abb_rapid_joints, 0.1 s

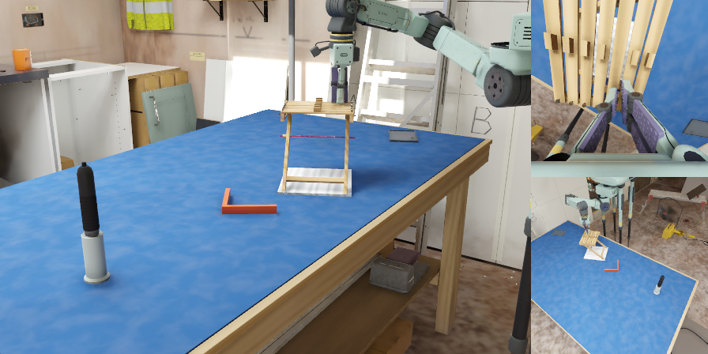R joints 39 106 -72 108 -69 101 36, 645 136 225, 0 0 -100, 61 -79 0, 6. Torso joints 619. Base. Camera -122 1554 529, 56 -77 -32, -81 -58 -1
MoveAbsJ [39.1,105.7,-71.8,108.0,-69.3,101.3,35.8], vmax, fine, tool0;
g_MoveTo 6.0;
Set_torso [619.3];
Set_base [0.0,0.0,0.0];

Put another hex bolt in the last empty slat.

MoveAbsJ [39.1,105.6,-71.9,107.9,-69.4,101.5,35.4], vmax, fine, tool0;
g_MoveTo 0.0;
Set_base [0.1,0.1,0.0];
